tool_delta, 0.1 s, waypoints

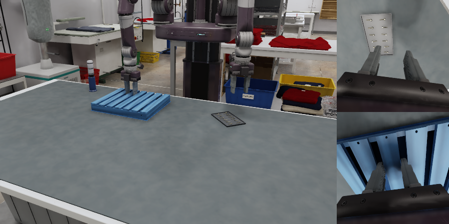R -201 490 1461, -1 100 -2, 92 0 -40, 36. L 318 396 1219, 0 100 0, 99 0 11, 50. Base. Camera 532, 0 38 92, 100 0 0

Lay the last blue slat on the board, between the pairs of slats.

R500500490500500500500 L500501500 B500500500
